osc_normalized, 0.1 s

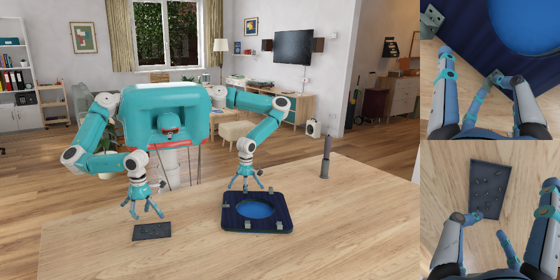R 463 -181 99, 0 0 -100, 71 -70 0, 37, tips 0 -25 123, 96 0 109, 0 26 123, -94 0 111. L 312 316 44, 0 0 -100, 93 -37 0, 18, tips 0 17 123, 82 0 119, 0 -15 124, -75 0 122. Base. Camera 1447 -210 703, -91 28 -32, 30 95 -2

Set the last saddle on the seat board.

[0.000, 0.000, 0.000, 0.000, 0.000, 0.000, 0.40, 0.000, 0.000, 0.000, 0.000, 0.000, 0.000, 0.000, 0.000, 0.000, 0.000, 0.000, 0.000, 0.000, 0.000, 0.000, 0.000, 0.000, 0.000, 0.67, 0.000, 0.011, 0.004, 0.000, 0.000, 0.000, 0.000, -0.014, 0.001, 0.000, 0.000, 0.000, 0.000, 0.000, 0.000]
